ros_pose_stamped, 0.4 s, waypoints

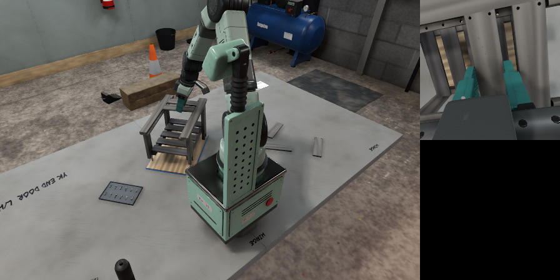R 463 -99 975, 23 19 -95, 62 -78 -1, 37. Camera -491 473 1644, 63 -48 -61, -62 -79 -2
pose: {position: {x: 0.4632, y: -0.0985, z: 0.9749}, orientation: {x: -0.933, y: -0.326, z: -0.143, w: 0.054}}
gripper: {position: 0.0371}

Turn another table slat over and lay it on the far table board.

pose: {position: {x: 0.4629, y: -0.0987, z: 0.9706}, orientation: {x: -0.930, y: -0.325, z: -0.160, w: 0.059}}
gripper: {position: 0.0272}
